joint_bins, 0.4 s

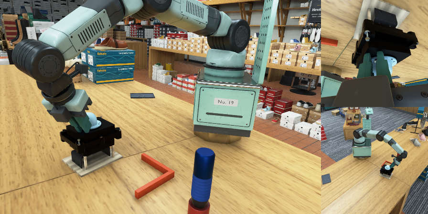R joints -46 70 14 55 -28 86 -26, 386 357 135, -6 -53 -85, 100 -2 -6, 11. Camera 81 870 389, 17 -93 -32, -98 -19 4

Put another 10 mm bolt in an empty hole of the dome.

127 123 129 123 129 138 125 31
